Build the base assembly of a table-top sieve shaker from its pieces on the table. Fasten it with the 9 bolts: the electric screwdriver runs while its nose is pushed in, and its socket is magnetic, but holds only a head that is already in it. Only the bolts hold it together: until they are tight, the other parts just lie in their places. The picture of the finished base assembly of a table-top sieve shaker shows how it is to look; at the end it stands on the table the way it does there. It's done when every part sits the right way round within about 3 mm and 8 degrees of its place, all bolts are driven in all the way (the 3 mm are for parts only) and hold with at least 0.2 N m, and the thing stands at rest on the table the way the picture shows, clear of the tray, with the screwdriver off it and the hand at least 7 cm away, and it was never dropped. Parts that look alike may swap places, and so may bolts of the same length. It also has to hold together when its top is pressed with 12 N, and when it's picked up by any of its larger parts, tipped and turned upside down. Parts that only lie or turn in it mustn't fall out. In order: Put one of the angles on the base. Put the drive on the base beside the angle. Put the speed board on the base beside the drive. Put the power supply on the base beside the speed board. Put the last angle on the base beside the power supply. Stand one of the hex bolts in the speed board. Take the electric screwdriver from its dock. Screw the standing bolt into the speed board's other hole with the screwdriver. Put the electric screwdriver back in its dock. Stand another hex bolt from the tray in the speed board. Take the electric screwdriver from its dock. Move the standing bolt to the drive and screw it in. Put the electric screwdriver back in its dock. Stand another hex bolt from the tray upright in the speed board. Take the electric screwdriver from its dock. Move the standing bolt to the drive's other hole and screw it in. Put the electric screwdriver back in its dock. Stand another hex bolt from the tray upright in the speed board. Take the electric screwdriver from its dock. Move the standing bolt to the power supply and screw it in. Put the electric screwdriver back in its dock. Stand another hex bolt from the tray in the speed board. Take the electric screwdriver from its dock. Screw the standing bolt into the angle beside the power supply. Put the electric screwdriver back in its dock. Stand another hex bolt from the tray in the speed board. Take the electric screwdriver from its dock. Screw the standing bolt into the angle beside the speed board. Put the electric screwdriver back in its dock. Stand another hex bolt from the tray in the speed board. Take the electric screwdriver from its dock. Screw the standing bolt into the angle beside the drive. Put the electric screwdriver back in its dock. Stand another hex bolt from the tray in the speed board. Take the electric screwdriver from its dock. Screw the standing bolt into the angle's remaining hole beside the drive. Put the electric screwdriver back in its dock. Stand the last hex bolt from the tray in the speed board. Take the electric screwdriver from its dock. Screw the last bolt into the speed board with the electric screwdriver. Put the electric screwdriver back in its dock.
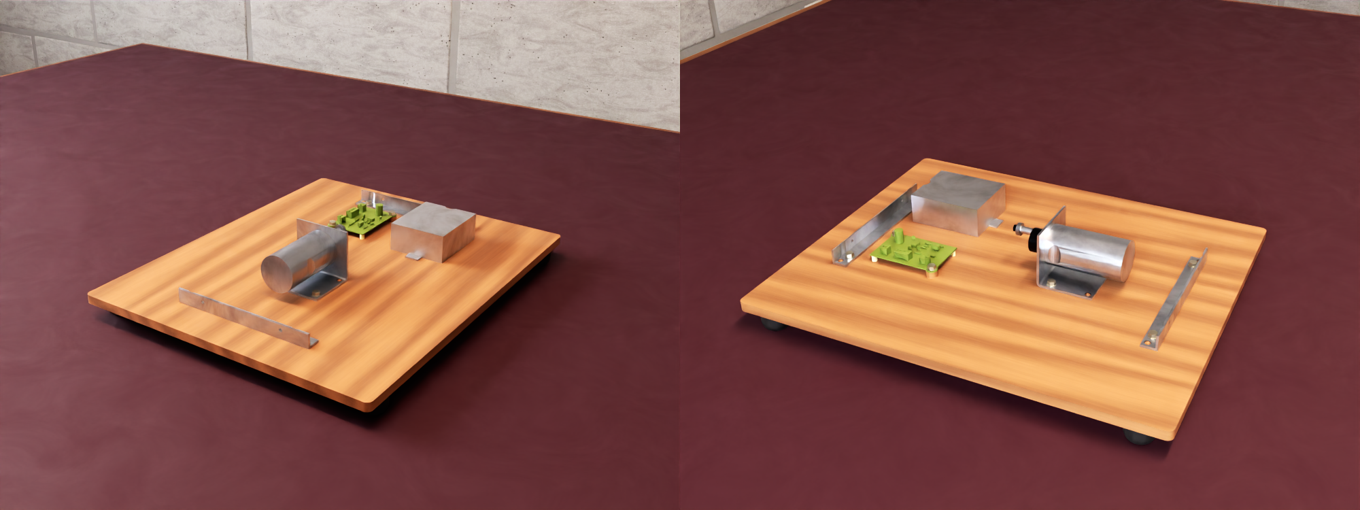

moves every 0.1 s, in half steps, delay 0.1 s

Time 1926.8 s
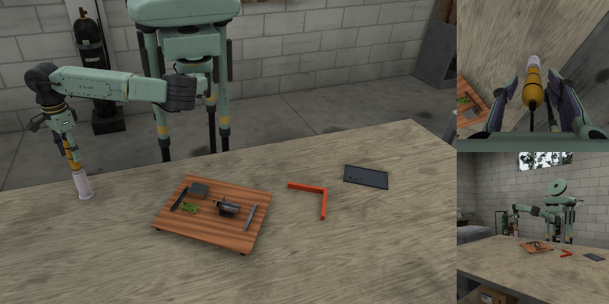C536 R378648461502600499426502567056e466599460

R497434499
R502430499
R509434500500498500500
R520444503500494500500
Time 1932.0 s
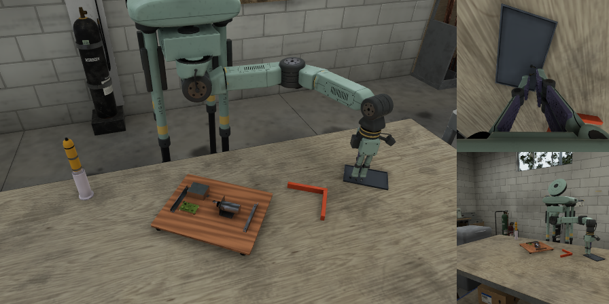C536 R611685475499600500492500400012e559626549

hold
hold
R500500500
hold
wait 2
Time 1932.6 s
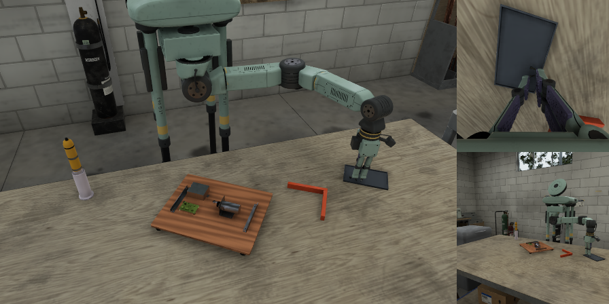C536 R611685475500600500492500400012e559626549

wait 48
R500500500500500500533
R505502502500506500500
R514504504500512500500
R519504505499518498500
R524502505499524498500
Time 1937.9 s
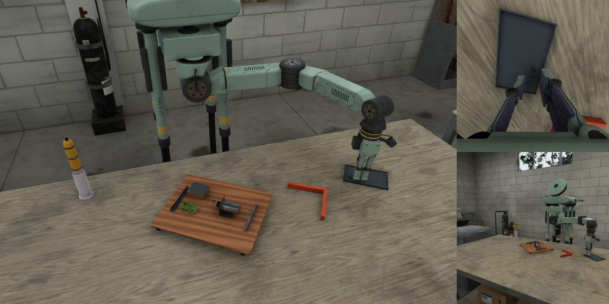C536 R613686476500600500486500401036e559626548

R526498506500526500500
R528498505500526500500
R528502505499524498500
R524506505499522498500
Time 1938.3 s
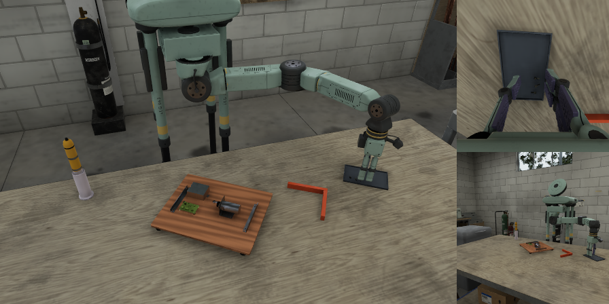C536 R620686477500600499465499406045e559627545

R515512503500514500500
R507514501502508499500
R502514499
R500510500
